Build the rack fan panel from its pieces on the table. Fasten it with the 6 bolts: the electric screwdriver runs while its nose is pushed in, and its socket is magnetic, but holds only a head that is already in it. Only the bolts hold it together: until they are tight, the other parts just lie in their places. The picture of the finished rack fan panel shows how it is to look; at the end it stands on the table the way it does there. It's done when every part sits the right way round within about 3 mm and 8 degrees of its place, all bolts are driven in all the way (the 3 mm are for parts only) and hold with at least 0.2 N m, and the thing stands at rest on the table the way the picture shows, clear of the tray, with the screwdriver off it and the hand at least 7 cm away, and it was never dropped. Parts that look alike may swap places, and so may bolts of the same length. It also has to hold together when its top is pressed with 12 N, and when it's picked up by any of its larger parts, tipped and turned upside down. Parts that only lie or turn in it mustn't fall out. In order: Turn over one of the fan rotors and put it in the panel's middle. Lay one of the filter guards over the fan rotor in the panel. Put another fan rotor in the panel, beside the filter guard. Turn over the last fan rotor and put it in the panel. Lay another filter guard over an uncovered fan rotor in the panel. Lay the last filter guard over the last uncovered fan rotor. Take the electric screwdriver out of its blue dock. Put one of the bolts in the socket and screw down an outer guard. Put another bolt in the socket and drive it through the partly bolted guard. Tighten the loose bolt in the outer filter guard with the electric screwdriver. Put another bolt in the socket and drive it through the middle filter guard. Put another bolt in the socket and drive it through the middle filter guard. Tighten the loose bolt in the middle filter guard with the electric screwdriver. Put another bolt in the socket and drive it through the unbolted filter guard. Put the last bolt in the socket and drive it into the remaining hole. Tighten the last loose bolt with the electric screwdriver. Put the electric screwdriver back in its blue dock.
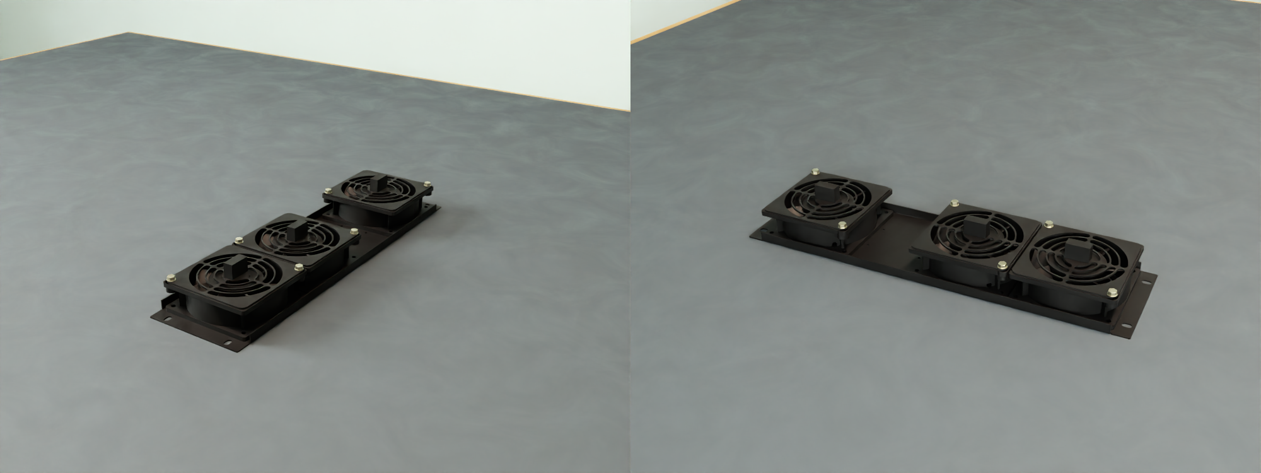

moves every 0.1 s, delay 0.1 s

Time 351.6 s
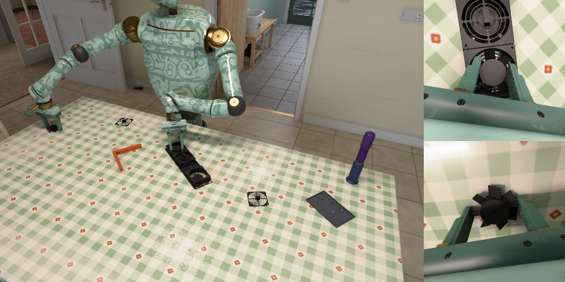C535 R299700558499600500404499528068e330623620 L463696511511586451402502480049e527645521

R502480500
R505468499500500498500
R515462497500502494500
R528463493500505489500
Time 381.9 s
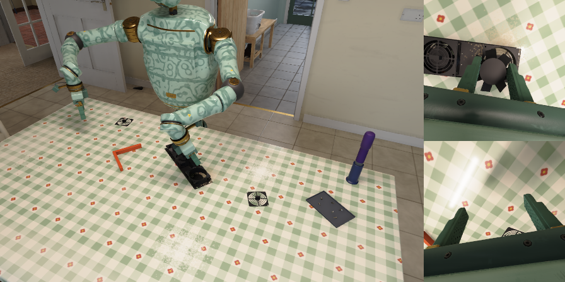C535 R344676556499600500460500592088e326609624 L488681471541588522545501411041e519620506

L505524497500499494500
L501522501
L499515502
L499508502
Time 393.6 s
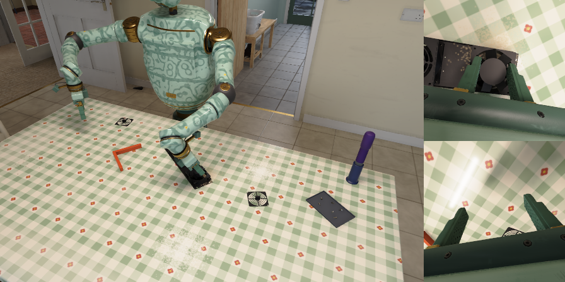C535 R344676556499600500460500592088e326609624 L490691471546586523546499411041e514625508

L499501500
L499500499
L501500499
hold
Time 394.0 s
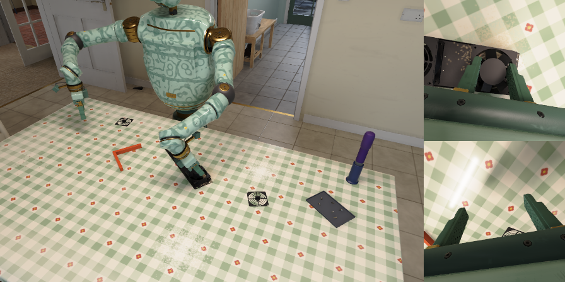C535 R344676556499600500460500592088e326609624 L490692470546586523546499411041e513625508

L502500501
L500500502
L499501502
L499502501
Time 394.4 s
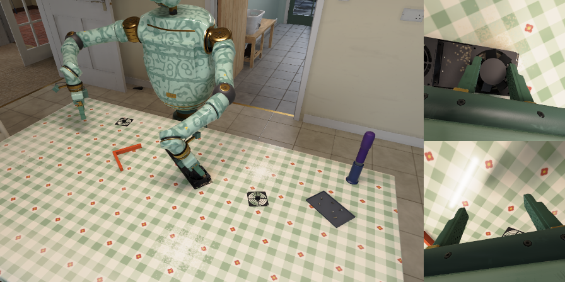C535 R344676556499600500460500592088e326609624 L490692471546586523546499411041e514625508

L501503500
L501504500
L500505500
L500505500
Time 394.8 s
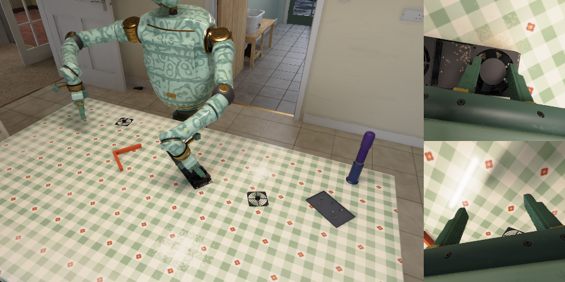C535 R344676556499600500460500592088e326609624 L490694471546586523546499411041e513627508

L500503500
L500502500
hold
hold
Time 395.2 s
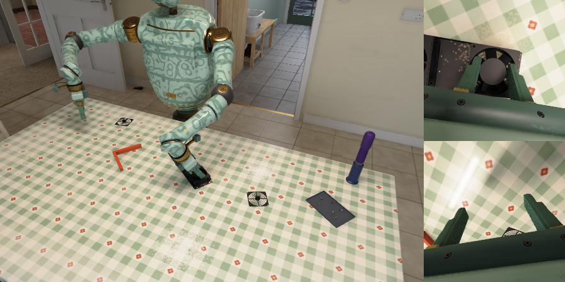C535 R344676556499600500460500592088e326609624 L490695470546586523546499411041e512627509

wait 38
L500500500
L501501499
hold
L501502502
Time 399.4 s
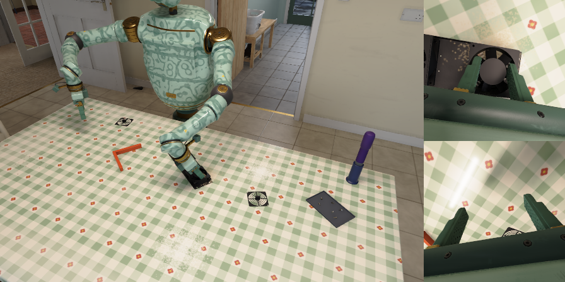C535 R344676556499600500460500592088e326609624 L490695470546586523546499411041e512627509

hold
L500502500
hold
R500500500 L501501501
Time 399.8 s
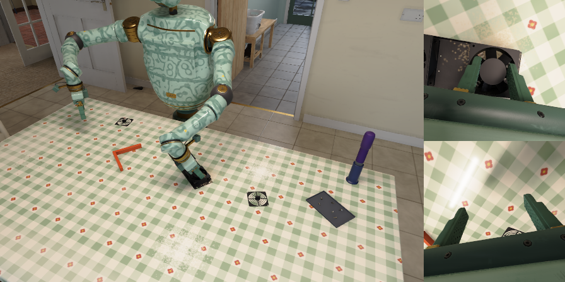C535 R344676556499600500460500592088e326609624 L490695470546586523546499411041e511627509

L501501502
L499501501
hold
L501501501
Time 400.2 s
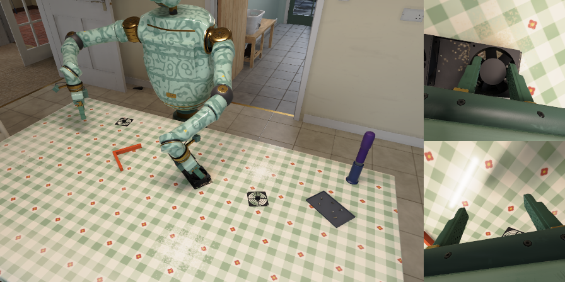C535 R344677556499600500460500592088e326609624 L490696470546586523546499411041e511627509

L502500501
L500499501
L499500501
L501501501
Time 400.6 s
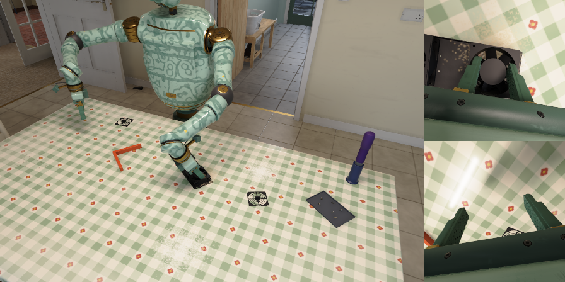C535 R344676556499600500460500592088e326609624 L490696470546586523546499411041e512627509

hold
L500501501
hold
L501502500
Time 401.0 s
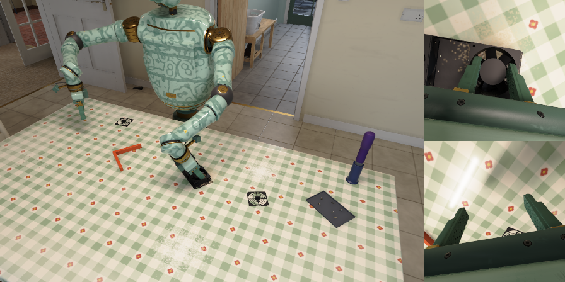C535 R344676556499600500460500592088e326609624 L490696470546586523546499411041e512628509

hold
L501501501
hold
L500501501
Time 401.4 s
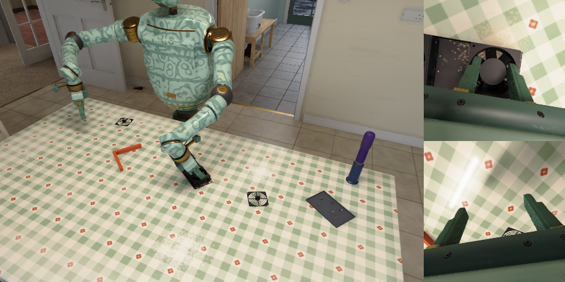C535 R344677556499600500460500592088e326609624 L490696470546586523546499411041e512628509

hold
hold
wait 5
Le500508503
hold
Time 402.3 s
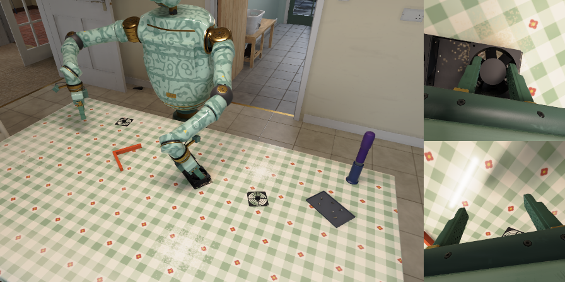C535 R344677556499600500460500592088e326609624 L490696470546586523546499411041e512629509

hold
hold
hold
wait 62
L501501500501500501514
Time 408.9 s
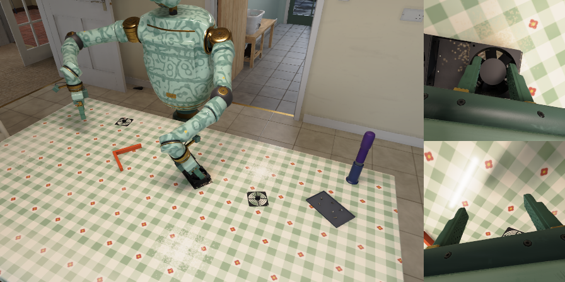C535 R344677556499600500460500592088e326609624 L490696470546586522546499411041e512629510

L501500500501500501504
hold
L501500501
hold
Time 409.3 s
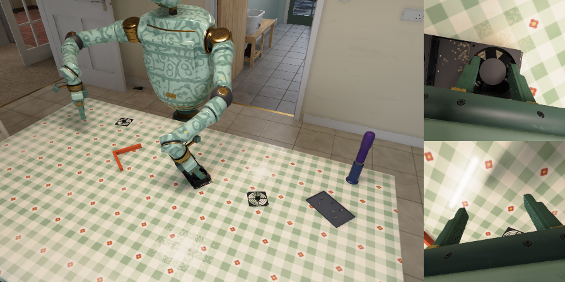C535 R344677556499600500460500592088e326609624 L490696470545586523546500411045e512629510

hold
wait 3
L500497500
L501492500
L500485500
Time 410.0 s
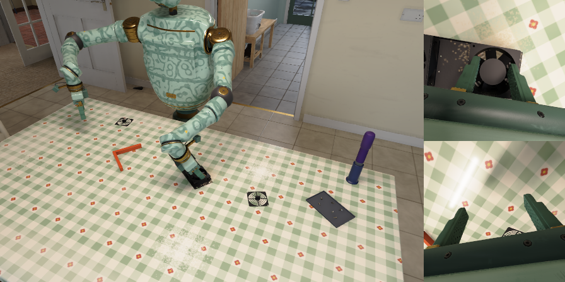C535 R344677556499600500460500592088e326609624 L490695470545586523546500411045e513629509

L500480500
L500476500
L500474501
L500478501
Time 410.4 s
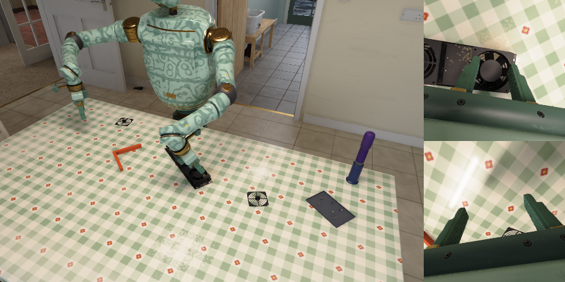C535 R344677556499600500460500592088e326609624 L490685470545586523546499411045e516624507

L500486501
L501493500
hold
hold
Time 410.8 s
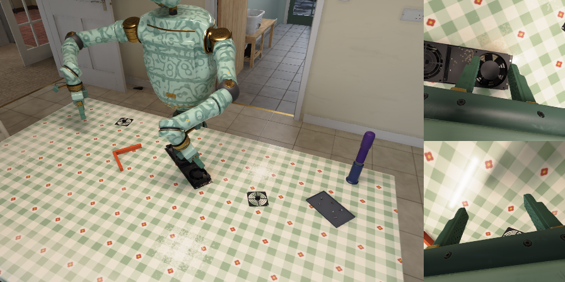C535 R344677556499600500460500592088e326609624 L490681470545586523546500411045e517621506

hold
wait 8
B500506500
B500516500
B500527500
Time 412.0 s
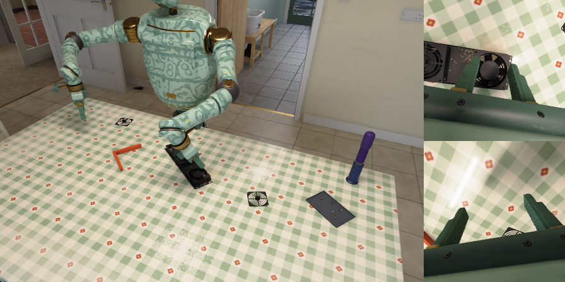C535 R345677555500600500460500592088e328609623 L491681470546586523546499411045e520621505

B500537500
B500546500
B500553500
B499557499
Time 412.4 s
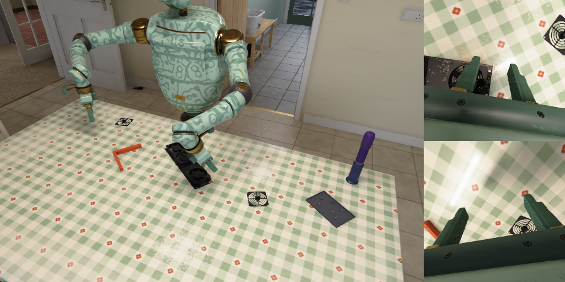C535 R361677548500600500460500592088e346609615 L507681462546586523546500411045e538621497

B499558499
B500558500
B500555500
B500550500
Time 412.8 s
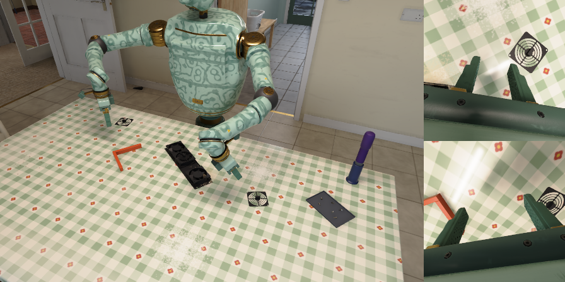C535 R384676538499600500460500592088e369609605 L530681452545586523546500411045e560621487

B500543500
B500533500
B500523500
B500512500
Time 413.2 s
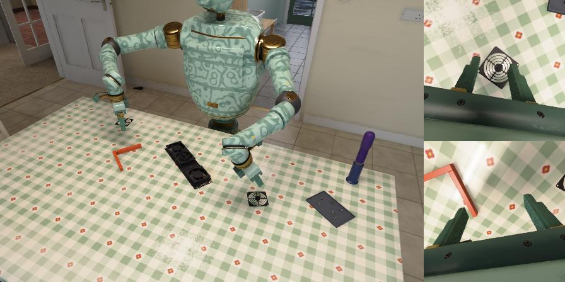C535 R401676530499600500460499592088e382609598 L547681444545586523546500411045e574621481

hold
hold
hold
hold
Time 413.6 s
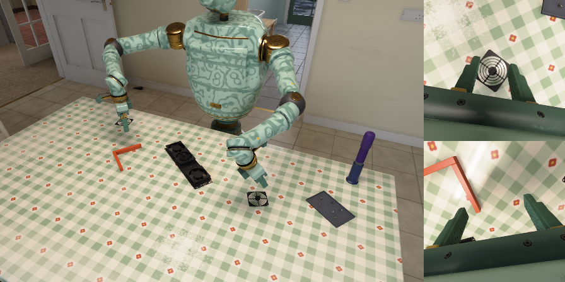C535 R401677530499600500460500592088e383609598 L547681444545586523546500411045e575621480

hold
hold
hold
hold
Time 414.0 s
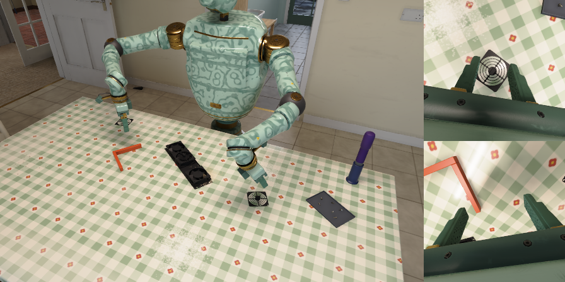C535 R401677530499600500460500592088e383609598 L547681444545586523546500411045e575621480

hold
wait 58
R500500502500499500460 L500500500500500501481
R499500506500497500460 L500500500499501502500
R497501511500495500460 L500501500499503504500
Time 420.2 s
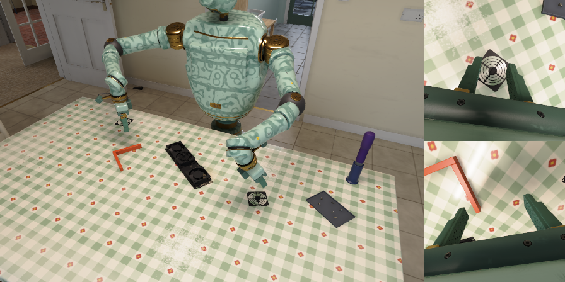C535 R401677531499600500459500591064e383609599 L547681444545586523546500411026e575622480

R494503518500491500486 L500502499498506506500
R491505527500486500500 L500504498497508509500
R489507535500481500500 L499505498497511513500
R487508542500478500500 L499506498496513516500
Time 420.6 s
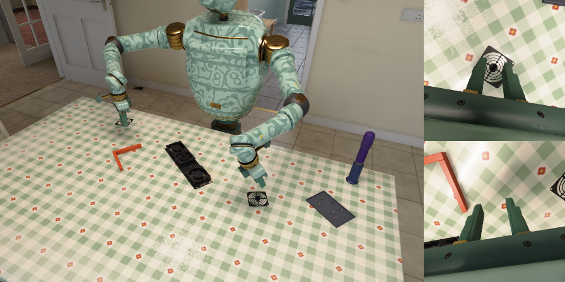C535 R398678540499600500444500583036e383607610 L547683443537592516536502407026e583625483

R485509545500476500500 L499507497495514517500
R485509546500475500500 L498507497495515517500
R484510546501475500500 L498507497495514517500
R484510545501476500500 L499511498496511514500
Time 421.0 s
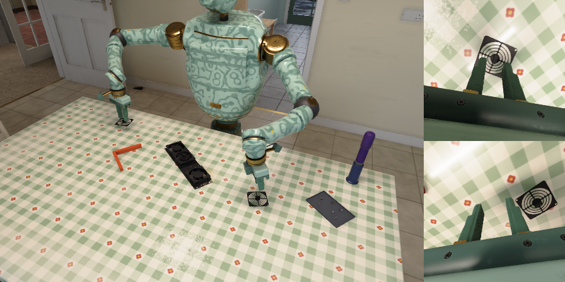C535 R391683559499600499418500557036e385601628 L546686442514599504515502401026e594630488

R485510542500478500500 L499519499498508510500
R488513535500481500500 L499523499499505506500
R491520525501486500500 L499519500499502503500
R494524516500491500500 L500512500
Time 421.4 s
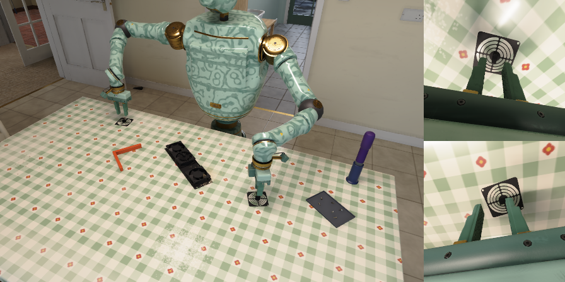C535 R385688575499600499404499529036e388596637 L546694442501600500504500400026e597635492

R498520508500496500500
R500512503
R501505500 L501500501
hold
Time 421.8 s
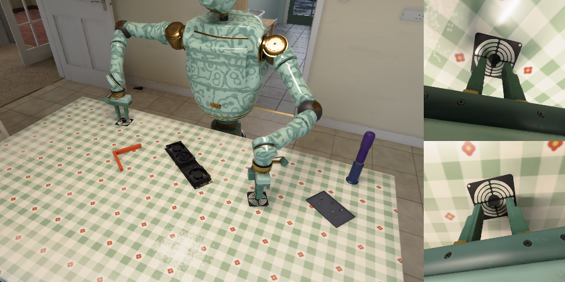C535 R384696578499600500403499524036e388597635 L546696442501600500504500400026e597635492

hold
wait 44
R500500501
R500504501 L500504500
R500509501 L500509500
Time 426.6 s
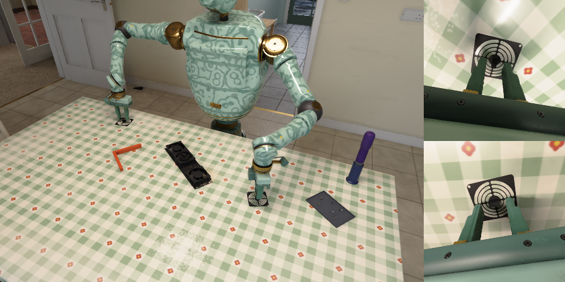C535 R384697578499600500403499524036e388598635 L546697442501600500504500400026e597635492

R500510500 L500510500
R500508500 L500508500
R500505500 L500504500
L500501500
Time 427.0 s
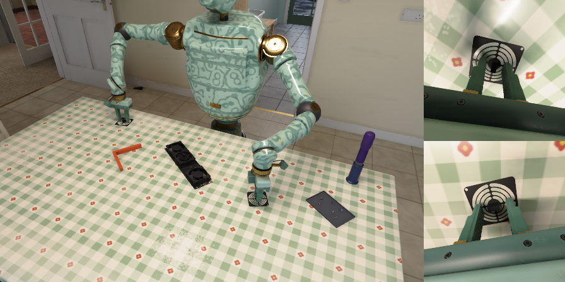C535 R383701578499600500403499524036e387599634 L546700442501600500504500400026e596637493

L500500500
R501499501500500500477 L500500500500500500474
hold
R500500500
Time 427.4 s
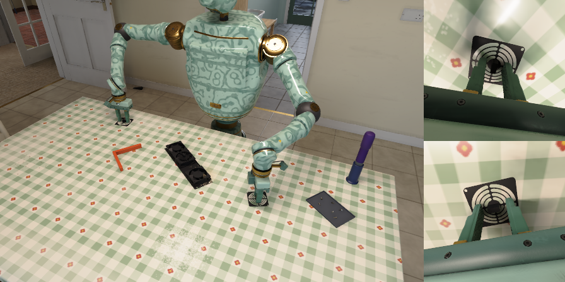C535 R384700578499600500403500524017e387599634 L546701441501600500504500400007e595637493

hold
hold
R500500500500500500495
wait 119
L500498501
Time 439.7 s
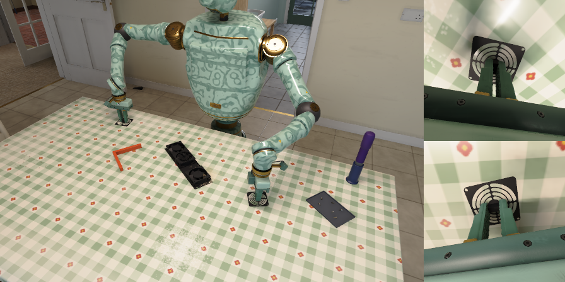C535 R384700578499600500403499524017e387599634 L546701441501600500504500400007e595637493

L500492501
L499484501
L497471501500502500500
L492463504500505500500
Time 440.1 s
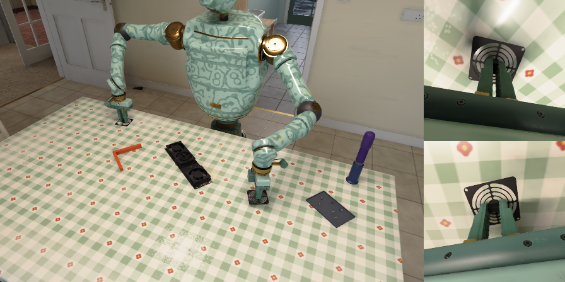C535 R384700578499600500403499524017e387599634 L545696442501600500504500400007e597634492

L478467511501512500500
L465478518501519500500
L456490522500523500500
L454497524500525500500
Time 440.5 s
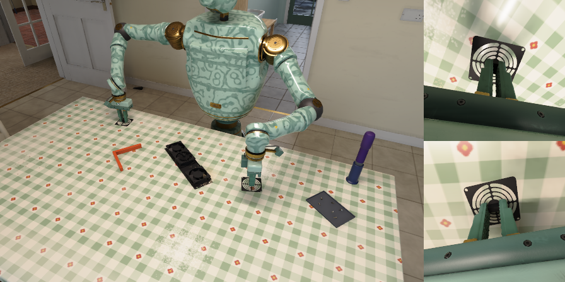C535 R384700578499600500403499524017e387599634 L535684447501600499482499402007e592632488

L453500524500525500500
L451500524500525500500e464509498
L452500524501526500500
L452500524500526500500
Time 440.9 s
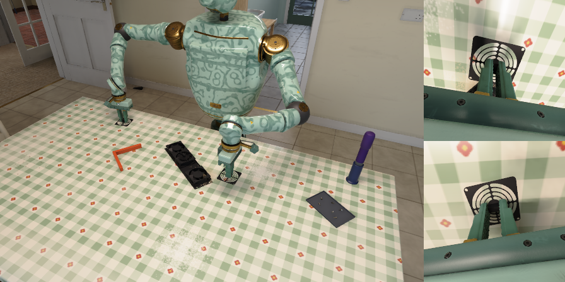C535 R384700578499600500403499524017e387599633 L511684459501600500442501418007e577635487

L453500523500525500500
L456501521500523500500
L463506518500519501500
L473511514500514501500
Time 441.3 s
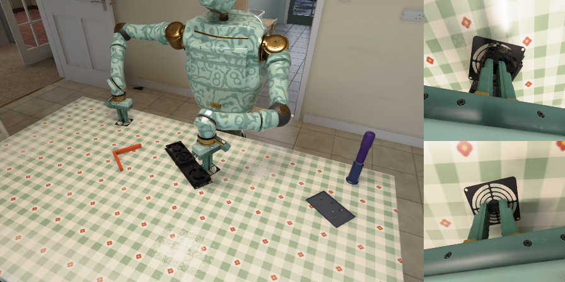C535 R384700578499600500403500524017e387599634 L494684466502600500420501440007e560637488

L486517508500508501500
L495519502
L500514500
L501508500
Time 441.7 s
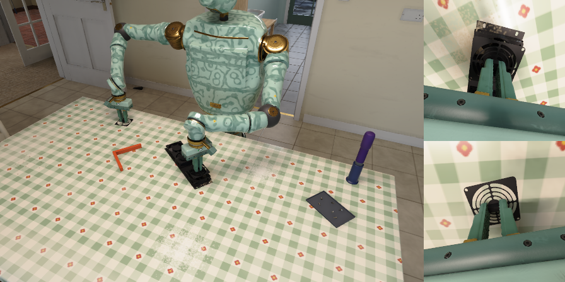C535 R384700578499600500403499524017e387599634 L489692469501600500414501449007e557640491

L501503500
L501501500
hold
hold
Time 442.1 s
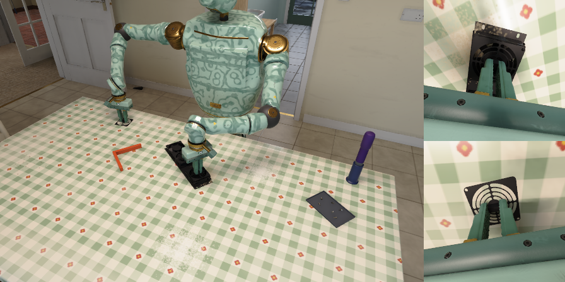C535 R383700578499600500403499524017e387599634 L489693469500600500414500448007e557640491

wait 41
L500500500
L500501500500501499500
L500502500
L500502500
L500502501
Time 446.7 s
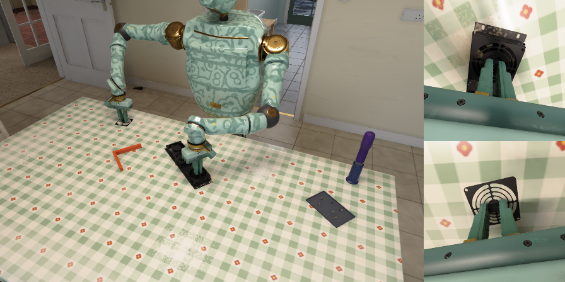C535 R383700578499600500403499524017e387599634 L489694469501600500414501449007e556641492

L500502501
hold
hold
hold
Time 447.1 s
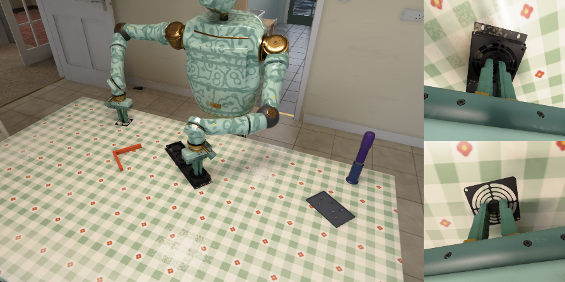C535 R384701578499600500403499524017e387599633 L489694469501600500414501449007e556641492

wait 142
R500499500 L500500500499500500515
R500494500 L500500500499500500514
R501486499
R503474498500501500500
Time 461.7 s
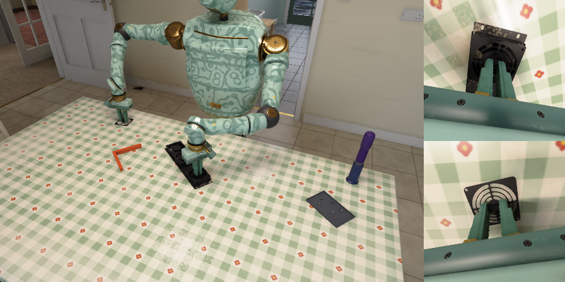C535 R383699578499600500403499524017e388598635 L489694469501600499414500449007e556641492

R508465495500502500500
R519466485500505500500 L501495500
R530475475500509500500 L500488501e500498498
R538487469500511500500 L500476500
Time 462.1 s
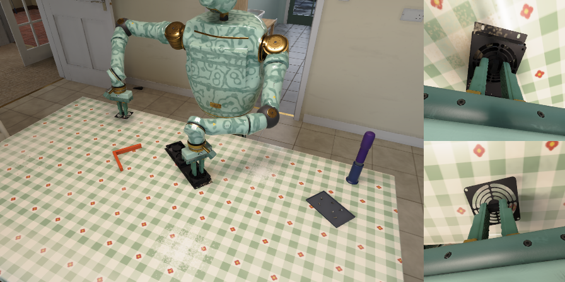C535 R391684572499600499405499532017e388596636 L489692469501600499414500449021e556640491

R541496467500512500500 L504467500
R541500466500512500500 L518469497
R542500465500512499500e491524457 L533477494
R542500465500512499500 L544487491
